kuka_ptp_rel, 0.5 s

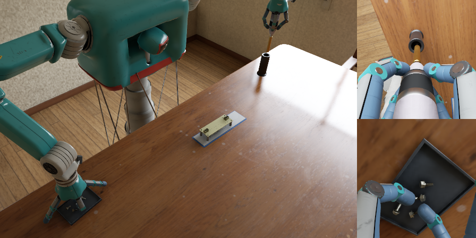R joints 65 95 -97 107 -89 51 -152, 347 -512 10, 0 0 -100, 100 -5 0, 10, tips 0 -12 111, 96 0 108, 0 12 111, -96 0 109. L joints 56 114 -52 112 -69 85 46, 334 513 244, 0 0 -100, 87 49 0, 27, tips 0 21 121, 20 0 122, 0 -20 123, -20 0 123. Torso joints 394. Base. Camera 917 -643 816, -52 52 -67, 70 71 1

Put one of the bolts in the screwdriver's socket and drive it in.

R: PTP_REL {A1 -0.63, A2 -0.78, A3 -0.19, A4 -0.30, A5 -0.66, A6 -0.77, A7 0.62}
R: GRIP(10.3)
L: GRIP(12.1)
L: SET_ring({ring_x 0.0, ring_y 0.0, ring_z -0.1})
